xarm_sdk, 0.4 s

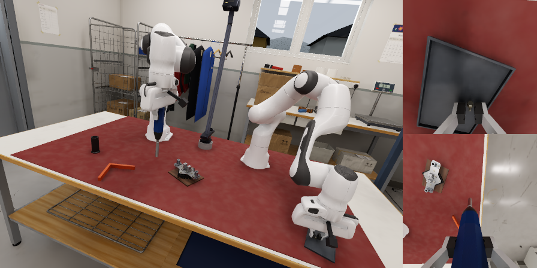R 617 -47 363, 0 0 -100, 100 0 0, 34. L 570 619 20, 0 0 -100, 6 -100 0, 12. Camera 1262 304 576, -90 -25 -35, -31 94 13
right.set_servo_cartesian([616.8, -46.6, 362.8, 179.8, -0.3, 90.0])
right.set_gripper_position(363)
left.set_servo_cartesian([569.8, 619.2, 19.7, 179.7, 0.3, 3.6])
left.set_gripper_position(129)

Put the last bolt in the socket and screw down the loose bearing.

right.set_servo_cartesian([616.8, -46.7, 364.1, 179.8, -0.3, 90.0])
right.set_gripper_position(257)
left.set_servo_cartesian([567.6, 619.3, 19.6, 179.7, 0.3, 2.6])
